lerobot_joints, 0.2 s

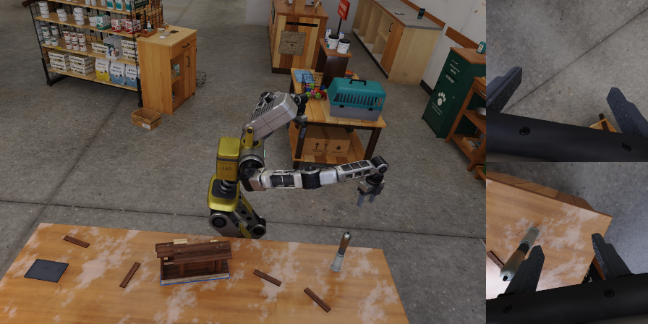R joints 118 26 -114 43 -65 101 -106, 577 -283 304, 1 0 -100, 86 51 0, 62. L joints 129 74 -94 122 -61 112 -86, 299 302 300, -1 0 -100, -65 76 1, 110. Torso joints 336. Base. Camera -3 -1502 1346, 1 81 -58, 100 5 8
{"right_j1.pos": 117.5, "right_j2.pos": 25.8, "right_j3.pos": -113.6, "right_j4.pos": 42.8, "right_j5.pos": -65.2, "right_j6.pos": 100.7, "right_j7.pos": -106.2, "right_grip.pos": 56, "left_j1.pos": 129.4, "left_j2.pos": 73.9, "left_j3.pos": -94.4, "left_j4.pos": 122.2, "left_j5.pos": -61.3, "left_j6.pos": 111.8, "left_j7.pos": -86.3, "left_grip.pos": 100, "t1.pos": 336.0, "forward.pos": 0.0, "left.pos": 0.0, "turn_left.pos": 0.0}

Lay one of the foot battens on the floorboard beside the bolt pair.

{"right_j1.pos": 118.0, "right_j2.pos": 26.5, "right_j3.pos": -113.6, "right_j4.pos": 44.1, "right_j5.pos": -65.2, "right_j6.pos": 100.6, "right_j7.pos": -105.6, "right_grip.pos": 56, "left_j1.pos": 129.7, "left_j2.pos": 74.2, "left_j3.pos": -94.2, "left_j4.pos": 122.6, "left_j5.pos": -61.0, "left_j6.pos": 112.0, "left_j7.pos": -86.1, "left_grip.pos": 100, "t1.pos": 336.0, "forward.pos": -6.0, "left.pos": 0.0, "turn_left.pos": 0.0}
